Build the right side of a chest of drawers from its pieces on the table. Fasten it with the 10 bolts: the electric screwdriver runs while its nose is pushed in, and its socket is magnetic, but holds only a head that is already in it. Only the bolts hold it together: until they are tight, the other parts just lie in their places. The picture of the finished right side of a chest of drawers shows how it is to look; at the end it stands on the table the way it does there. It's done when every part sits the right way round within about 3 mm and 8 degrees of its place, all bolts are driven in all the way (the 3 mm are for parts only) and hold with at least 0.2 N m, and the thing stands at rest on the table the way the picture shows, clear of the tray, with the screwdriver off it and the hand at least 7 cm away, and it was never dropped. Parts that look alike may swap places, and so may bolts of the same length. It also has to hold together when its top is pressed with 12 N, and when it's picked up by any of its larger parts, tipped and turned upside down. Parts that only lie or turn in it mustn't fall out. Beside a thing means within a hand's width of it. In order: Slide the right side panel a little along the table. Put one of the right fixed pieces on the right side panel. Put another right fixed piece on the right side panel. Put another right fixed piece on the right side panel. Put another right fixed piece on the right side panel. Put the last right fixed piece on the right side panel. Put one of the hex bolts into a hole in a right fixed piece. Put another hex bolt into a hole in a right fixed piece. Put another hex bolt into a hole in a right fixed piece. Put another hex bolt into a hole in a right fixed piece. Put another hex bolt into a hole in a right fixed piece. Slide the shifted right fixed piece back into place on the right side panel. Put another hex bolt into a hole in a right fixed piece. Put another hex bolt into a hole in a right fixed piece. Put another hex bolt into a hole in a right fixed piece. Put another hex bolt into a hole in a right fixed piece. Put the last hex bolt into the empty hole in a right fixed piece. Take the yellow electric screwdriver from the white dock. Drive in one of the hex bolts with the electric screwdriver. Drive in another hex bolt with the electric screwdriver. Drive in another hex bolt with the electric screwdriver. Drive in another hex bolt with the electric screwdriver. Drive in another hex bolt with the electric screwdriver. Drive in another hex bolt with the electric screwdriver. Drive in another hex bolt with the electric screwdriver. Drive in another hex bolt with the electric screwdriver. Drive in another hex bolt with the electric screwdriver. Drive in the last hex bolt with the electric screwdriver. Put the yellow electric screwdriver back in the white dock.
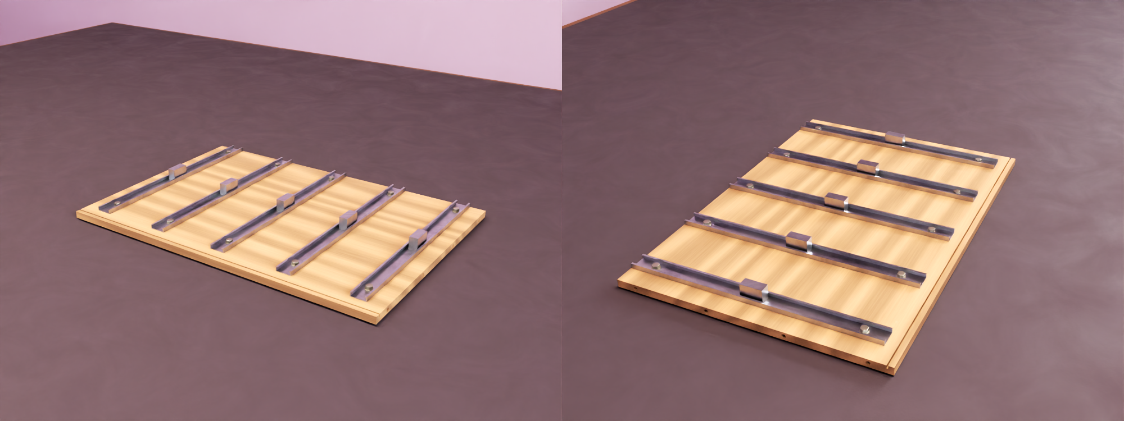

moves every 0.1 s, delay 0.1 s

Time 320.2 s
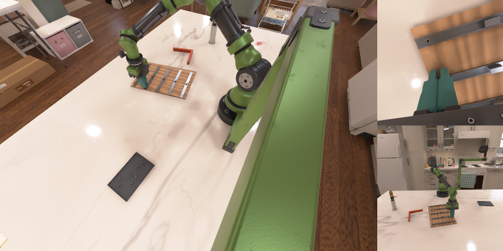C560 R442628385498600501539500592005e511534390

R500502500
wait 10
R500501499
hold
hold
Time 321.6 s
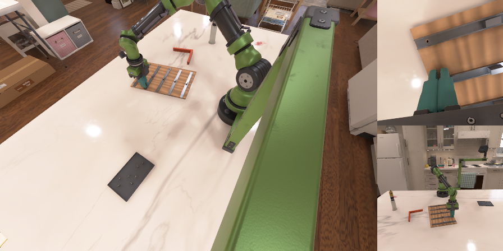C560 R442628385499600501539500592005e511534390

hold
R499501500
hold
R498501500
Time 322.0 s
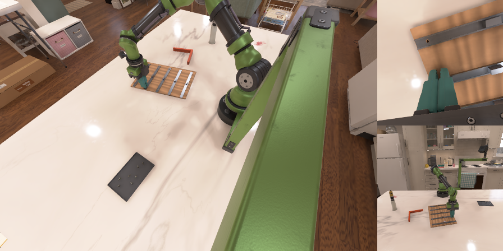C560 R442628385499600501539500592005e511534390

hold
R498501501
R499501501
R500501501
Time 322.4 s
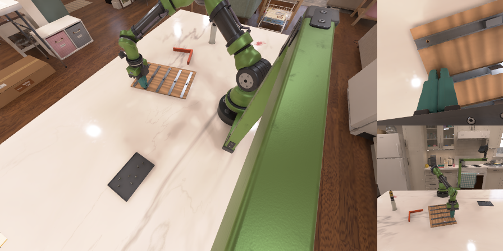C560 R442628385499600500539500592005e511534390

hold
R501501500
hold
hold
